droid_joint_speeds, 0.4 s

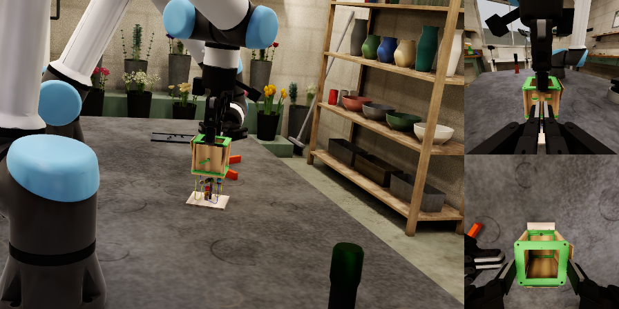R joints 35 7 110 117 90 -121, 390 -23 161, -2 -1 -100, -41 -91 1, 74. L joints 1 26 113 62 24 12, 427 58 132, -41 -91 -9, -91 41 0, 3. Camera 67 -1169 439, 30 92 -26, 95 -28 10

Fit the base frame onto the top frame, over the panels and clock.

[0.00, 0.00, 0.00, 0.00, 0.00, 0.00, 0.25, 0.00, 0.00, 0.00, 0.00, 0.00, 0.00, 0.92]
